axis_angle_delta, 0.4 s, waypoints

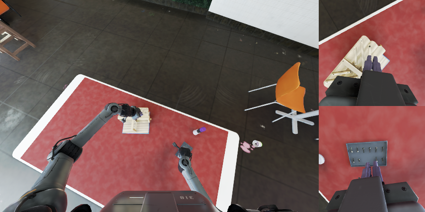R 175 -195 71, -2 -13 -99, -85 53 -5, 10. L 472 153 211, 18 -33 -93, -87 -49 0, 6. Base. Head 0 69. Camera 216 0 1050, 36 0 -93, 0 -100 0

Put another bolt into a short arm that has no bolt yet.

right position: -1.7 -0.2 -2.3; rotation: -0.46 0.84 -0.30 6.6; gripper: 1.0
left position: 0.0 0.3 -1.2; rotation: 0.58 0.58 0.58 1.7; gripper: 0.0
base: 0.0 0.0 0.0
head: 0.1 0.0
